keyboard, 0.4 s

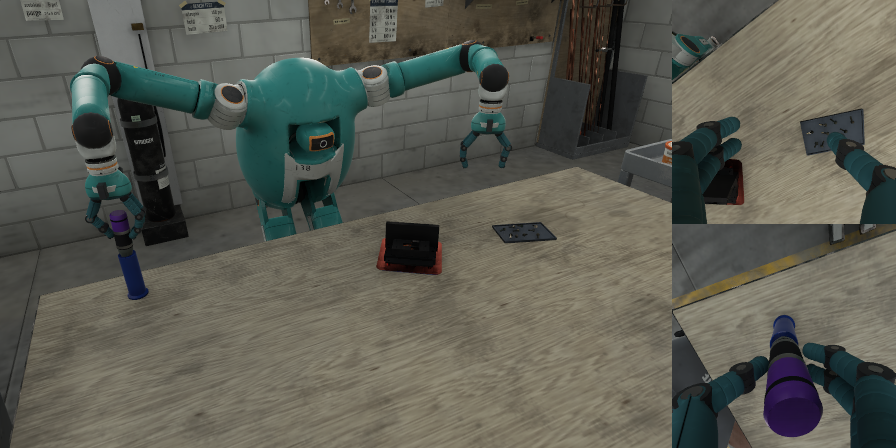R -502 492 911, 0 100 -1, 99 0 16, 32, tips 0 -23 142, 12 26 145, -12 26 145. L 408 482 1253, 0 100 0, 98 0 -20, 84, tips 0 51 145, 12 -50 147, -12 -50 147. Base. Camera 664, -1 47 88, 100 3 0

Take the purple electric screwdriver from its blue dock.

R> f30 z25 thumb 0 3 0 index 0 -3 0 middle 0 -2 -1
